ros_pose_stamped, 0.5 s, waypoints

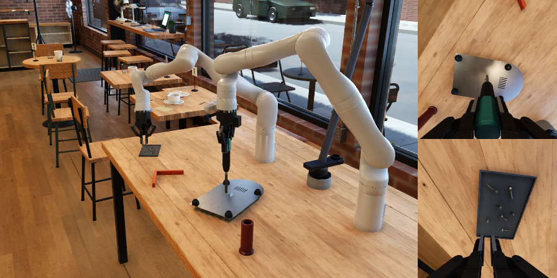R 551 -666 831, 10 26 -96, -94 34 0, 10. L 422 -55 994, -1 1 -100, -78 -62 0, 27. Camera 1146 1254 1576, -42 -84 -35, -90 44 0
right_pose: {position: {x: 0.5511, y: -0.6659, z: 0.8309}, orientation: {x: -0.568, y: 0.811, z: 0.078, w: 0.115}}
right_gripper: {position: 0.0100}
left_pose: {position: {x: 0.4215, y: -0.0555, z: 0.9942}, orientation: {x: -0.900, y: 0.436, z: 0.006, w: 0.001}}
left_gripper: {position: 0.0273}

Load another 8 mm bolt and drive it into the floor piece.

right_pose: {position: {x: 0.5511, y: -0.6660, z: 0.8309}, orientation: {x: -0.568, y: 0.811, z: 0.078, w: 0.115}}
left_pose: {position: {x: 0.4217, y: -0.0557, z: 0.9913}, orientation: {x: -0.900, y: 0.436, z: 0.006, w: 0.001}}
left_gripper: {position: 0.0175}
